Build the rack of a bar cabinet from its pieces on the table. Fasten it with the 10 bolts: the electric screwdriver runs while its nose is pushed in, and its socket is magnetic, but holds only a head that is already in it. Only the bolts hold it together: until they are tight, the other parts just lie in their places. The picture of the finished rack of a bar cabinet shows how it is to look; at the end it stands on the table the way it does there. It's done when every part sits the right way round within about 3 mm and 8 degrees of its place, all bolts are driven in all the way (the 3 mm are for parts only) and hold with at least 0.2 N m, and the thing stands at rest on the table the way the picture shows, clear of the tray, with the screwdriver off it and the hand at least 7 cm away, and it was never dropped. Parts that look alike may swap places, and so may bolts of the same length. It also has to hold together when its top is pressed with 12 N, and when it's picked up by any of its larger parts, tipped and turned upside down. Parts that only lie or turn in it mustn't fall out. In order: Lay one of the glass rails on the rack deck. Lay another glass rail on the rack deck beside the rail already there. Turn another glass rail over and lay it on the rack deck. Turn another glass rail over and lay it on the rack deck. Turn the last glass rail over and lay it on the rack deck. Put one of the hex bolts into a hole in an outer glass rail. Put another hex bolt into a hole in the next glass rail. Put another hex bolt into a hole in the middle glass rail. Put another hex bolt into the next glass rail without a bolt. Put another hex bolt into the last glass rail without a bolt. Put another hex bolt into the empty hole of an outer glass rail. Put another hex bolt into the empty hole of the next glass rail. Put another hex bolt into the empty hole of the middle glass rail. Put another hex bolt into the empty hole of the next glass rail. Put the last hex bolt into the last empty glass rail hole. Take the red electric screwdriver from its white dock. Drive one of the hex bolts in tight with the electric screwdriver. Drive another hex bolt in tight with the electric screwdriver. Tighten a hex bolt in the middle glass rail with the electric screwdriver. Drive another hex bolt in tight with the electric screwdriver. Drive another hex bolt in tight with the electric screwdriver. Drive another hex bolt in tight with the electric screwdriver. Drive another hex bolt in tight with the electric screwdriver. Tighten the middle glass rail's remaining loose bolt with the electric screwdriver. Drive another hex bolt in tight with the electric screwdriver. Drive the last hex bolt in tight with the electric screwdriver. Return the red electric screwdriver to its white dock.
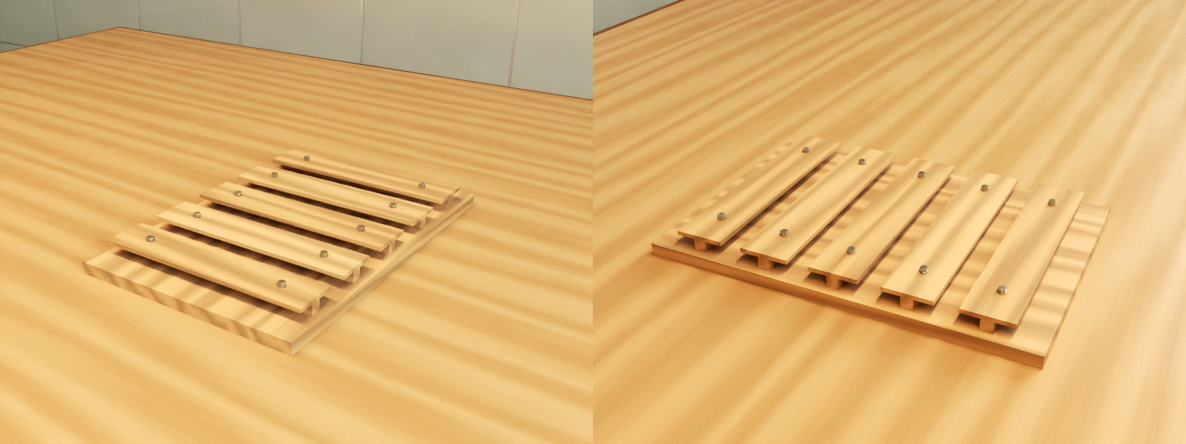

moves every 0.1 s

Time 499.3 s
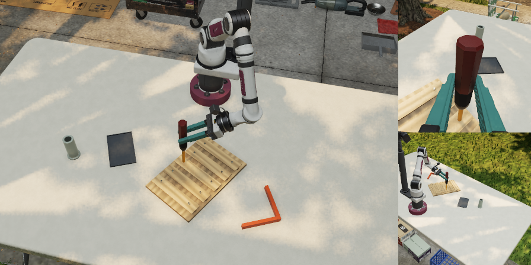C550 R487765466409541495494500600028

R499502500
hold
R499502500
hold
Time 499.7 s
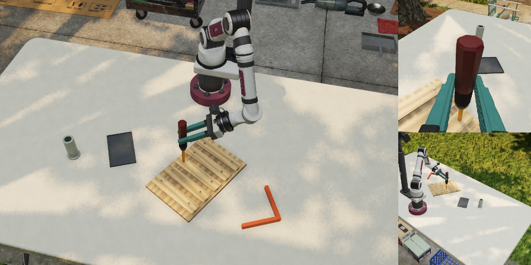C550 R487766466409541495494500600028

hold
R500502500
hold
hold
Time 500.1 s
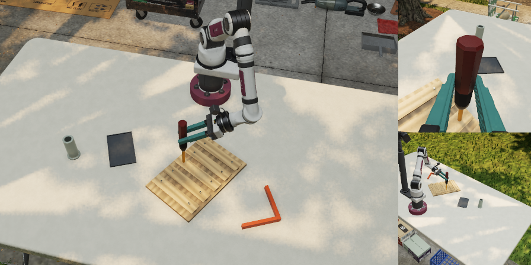C550 R487766466409541495494500600028

R499503500
hold
hold
hold
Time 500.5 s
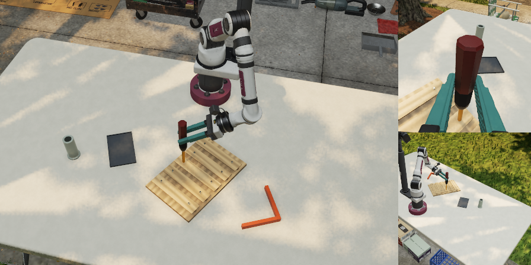C550 R487766466409541495494500600028

hold
hold
hold
hold
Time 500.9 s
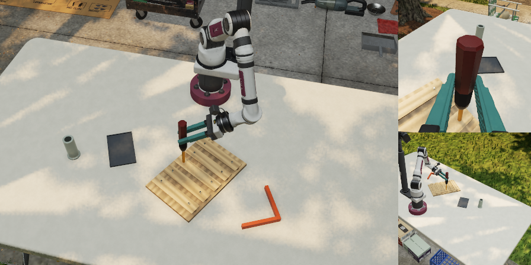C550 R487766466409541495494500600028

hold
hold
R500503500
hold
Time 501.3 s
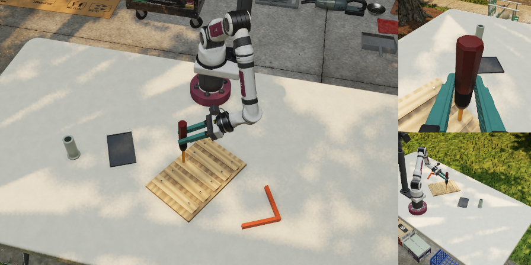C550 R487766466409541495494500600028

hold
hold
hold
hold
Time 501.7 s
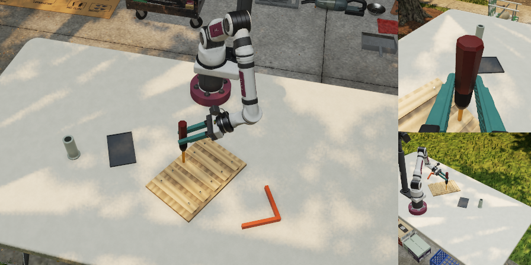C550 R487766466409541495494500600028

R499502500
hold
hold
hold
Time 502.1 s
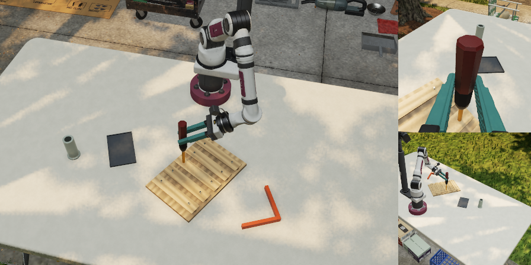C550 R487766466409541495494500600028

R500503500
hold
hold
hold
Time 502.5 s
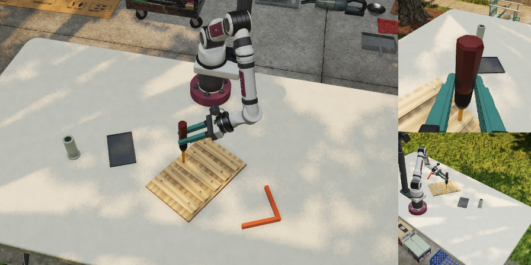C550 R487767466409541494494500600028

R499502500
hold
hold
hold
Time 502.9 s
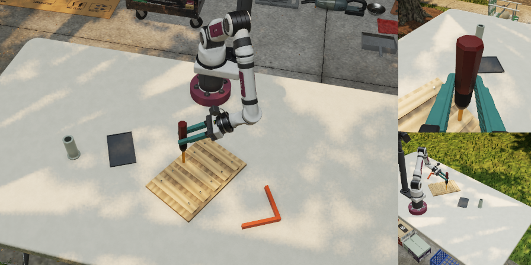C550 R487767466409541495495500600028

R500501499
R500499498500500500500
R500498495503500500500
R500499490508500500500
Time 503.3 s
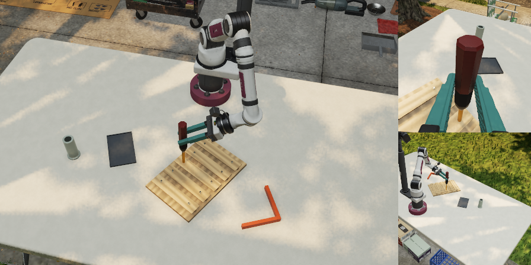C550 R487766464409541497495496600028

R501501485512500501500
R501503481515500501500
R500504479517499501500
R500506479517499501500
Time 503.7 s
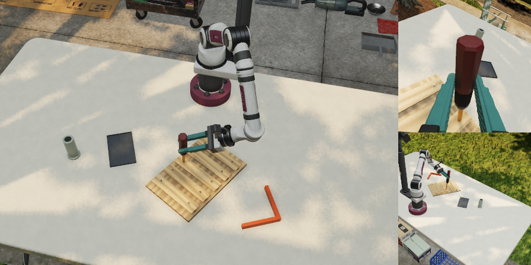C550 R488767457408540507496473596028

R500506481515499501500
R500504486511499501500
R499501490506498500500
R499496493
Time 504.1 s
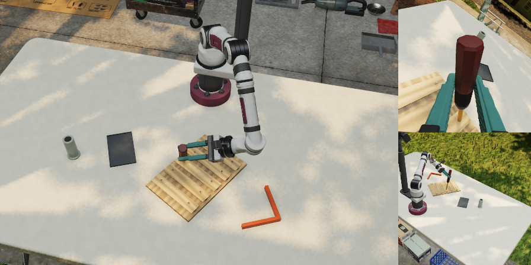C550 R487768451408538512495459591028

R500494496
hold
hold
hold
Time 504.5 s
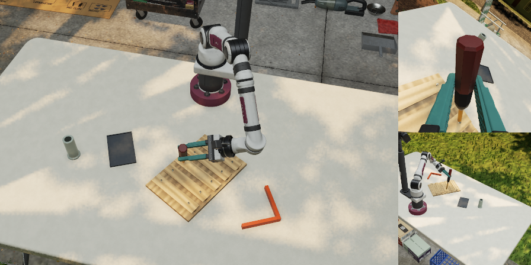C550 R488767450408538512495459591028

hold
hold
hold
hold
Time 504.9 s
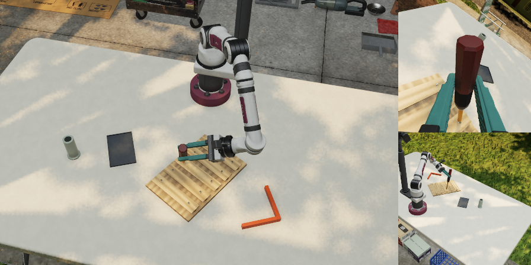C550 R488767450408538512495459591028

hold
hold
hold
hold
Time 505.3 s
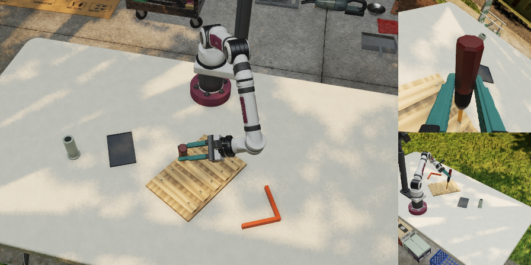C550 R488767450408538512495459591028

hold
hold
hold
hold
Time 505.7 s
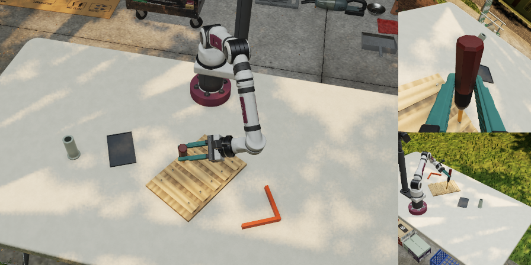C550 R488767450408538512495459591028

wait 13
R500498500
R498493500498500500500
R496487501495500500500
R492482504490501500500
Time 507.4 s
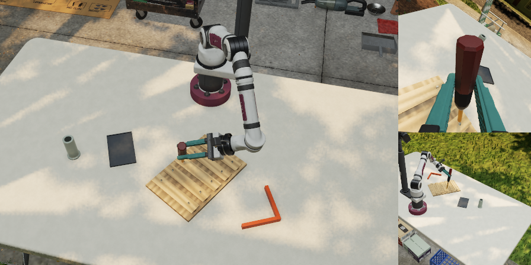C550 R487765451408538510495463593028

R488480507485501500500
R486483508482500499500
R485487509482500499500
R487492509484501499500
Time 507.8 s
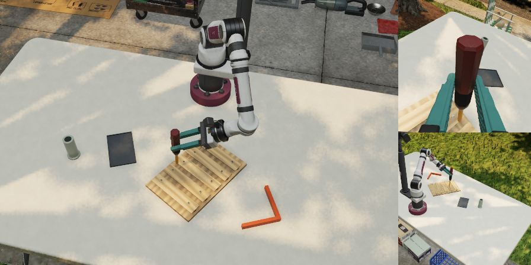C550 R481758454409541500494486599028

R490495507487501499500
R493499504492500500500
R496501502496500500500
hold
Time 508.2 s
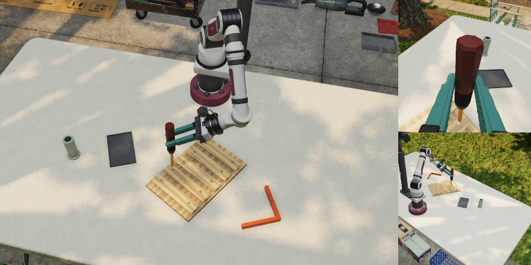C550 R478757456409541495495500600028

hold
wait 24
R500500500
R499504500
R499508500
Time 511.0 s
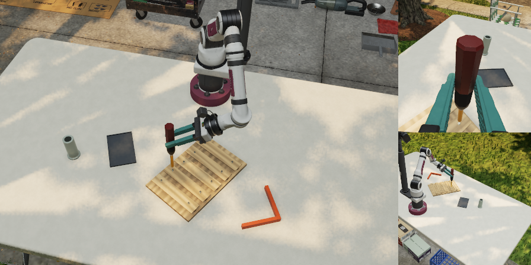C550 R477758456409541495495500600028

R500510500
R500509500
R500507500
R500505500
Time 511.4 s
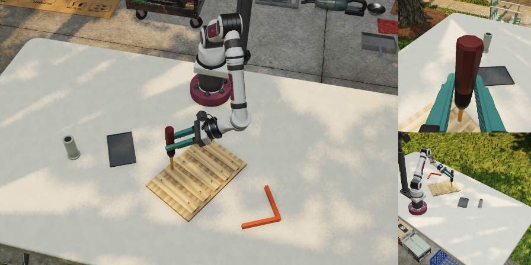C550 R477762456409541495495500600028

R500504500
R500504500
R500503500
R500502500
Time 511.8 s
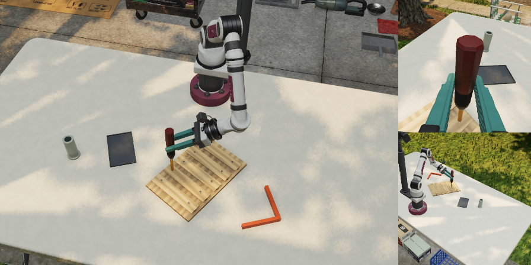C550 R477763456409541495495500600028

R500503501
R500504501
R500504500
hold
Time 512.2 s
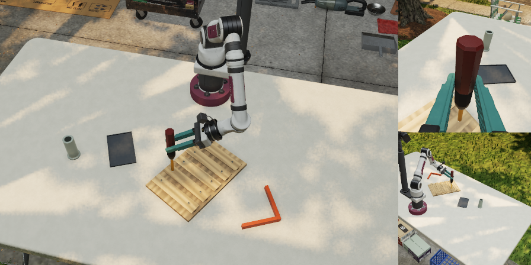C550 R478764456409541495495500600028

hold
hold
R500501501
R500498500
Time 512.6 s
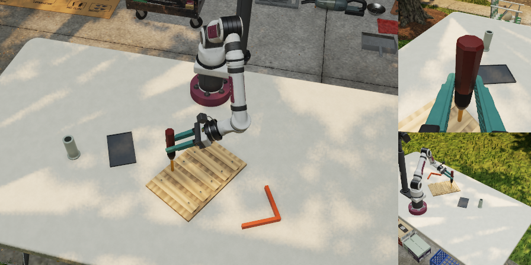C550 R478764456409541495495500600028

hold
hold
hold
hold
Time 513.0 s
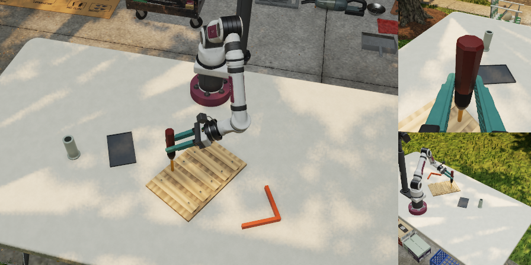C550 R477764456409541495495500600028

hold
hold
hold
hold
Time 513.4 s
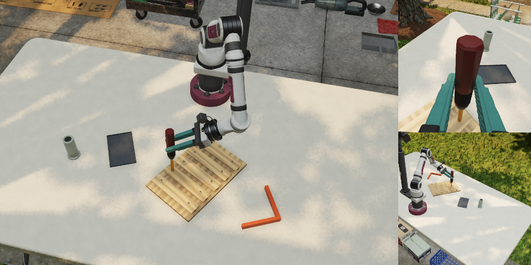C550 R477764456409541495495500600028

hold
hold
hold
R500500500
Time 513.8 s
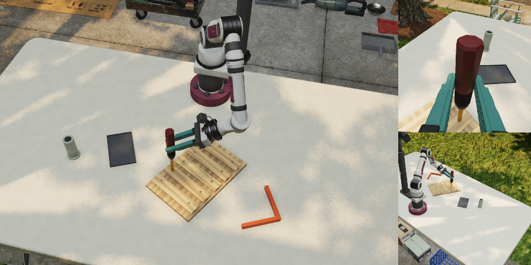C550 R477764456409541495495500600028

R500502500
R500503500
R500504500
hold
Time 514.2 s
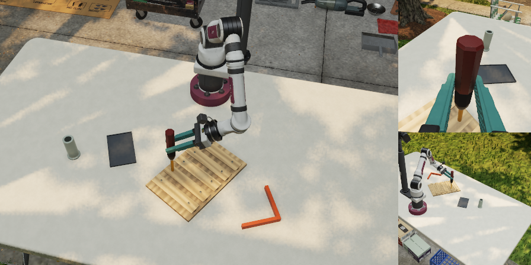C550 R478765456409541495495500600028

R500503500
hold
hold
hold
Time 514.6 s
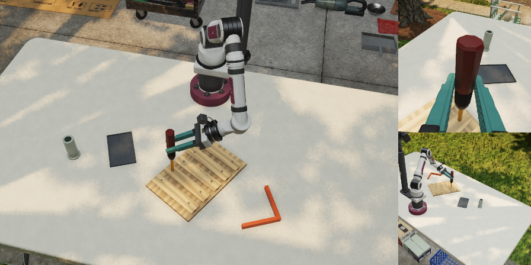C550 R478765456409541495495500600028

R499503500
hold
hold
R500502500
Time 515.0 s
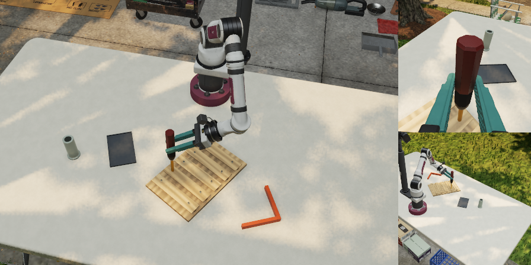C550 R478765456409541495495500600028

R500503500
hold
hold
hold
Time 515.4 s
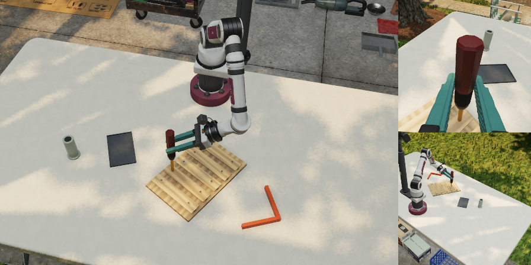C550 R478765456409541495495500600028

hold
hold
hold
hold
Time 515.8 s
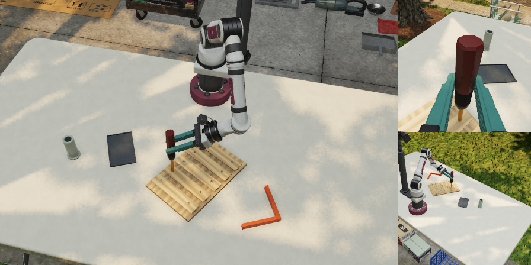C550 R478765456409541495495500600028

R500503500
hold
hold
hold
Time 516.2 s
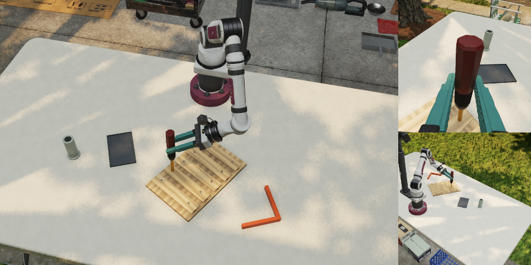C550 R478766456409541495495500600028

hold
R499503500
hold
hold
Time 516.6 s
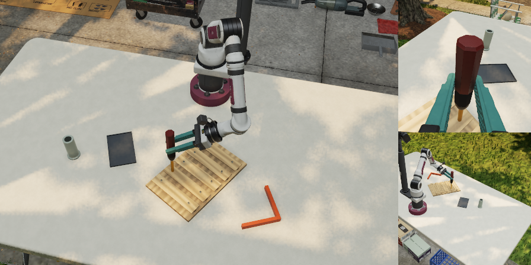C550 R478766456409541495495500600028

hold
hold
hold
R500503500
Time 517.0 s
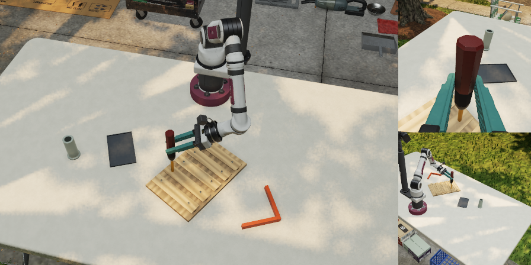C550 R478766456409541495495500600028

hold
hold
hold
hold
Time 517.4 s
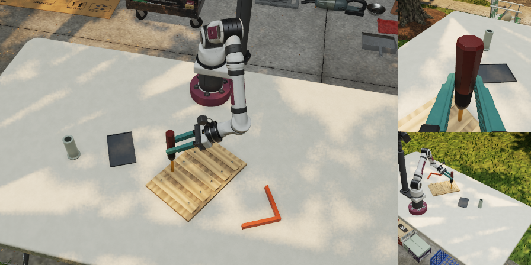C550 R478766456409541495495500600028

hold
hold
hold
R500503500
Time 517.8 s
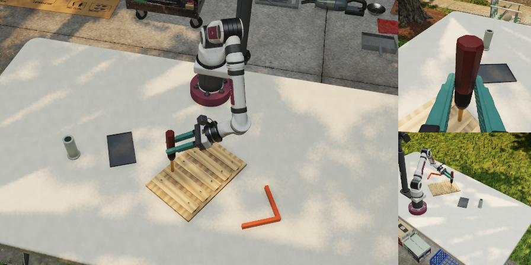C550 R478766456409541495495500600028

hold
hold
hold
R499503500
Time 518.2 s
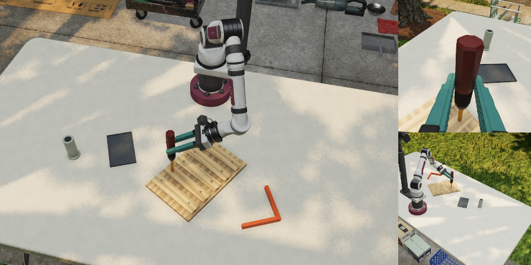C550 R478766456409541495495500600028

hold
hold
hold
hold
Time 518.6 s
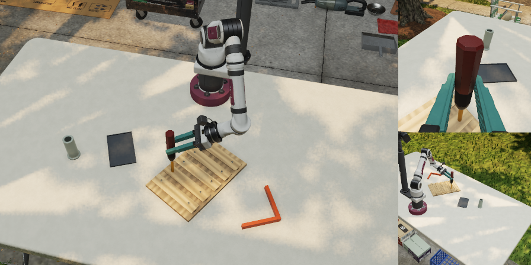C550 R478766456409541495495500600028

R500503500
hold
hold
hold
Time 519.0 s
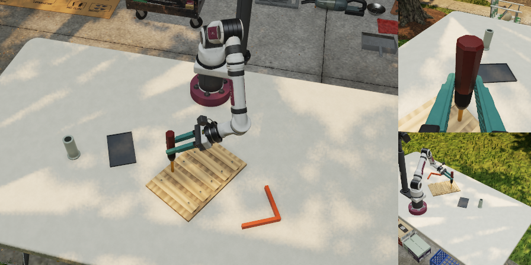C550 R478766456409541495495500600028

hold
hold
hold
hold
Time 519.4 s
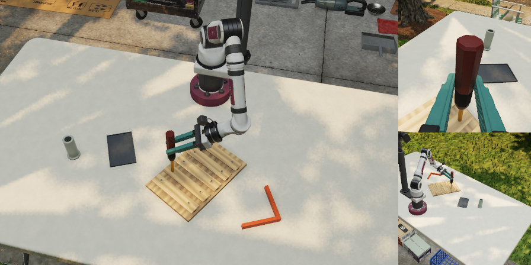C550 R478766456409541495494500600028

hold
hold
hold
hold
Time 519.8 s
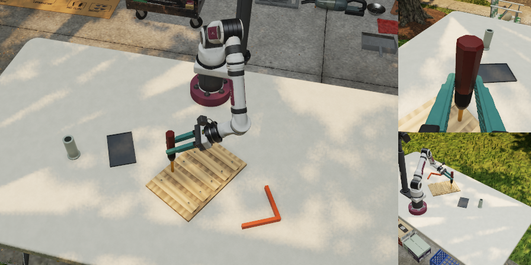C550 R478766456409541495495500600028

hold
hold
R500500498500500500500
R500499496503500500500
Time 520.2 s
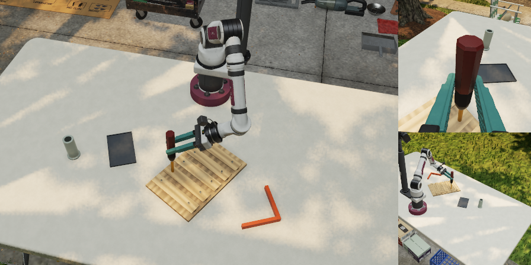C550 R478766455409541496495499600028

R500500490507500500500
R500502485511500500500
R500503481515500501500
R501504479516499501500
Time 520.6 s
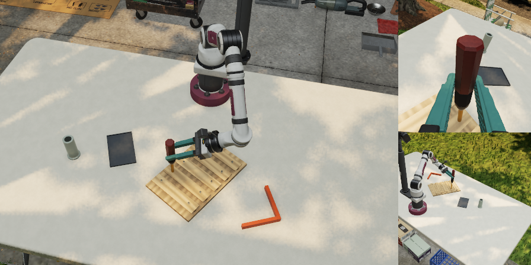C550 R478766450409541504496483598028

R500506479516498501500
R500507481515498501500
R500505485512499501500
R501503489507499501500
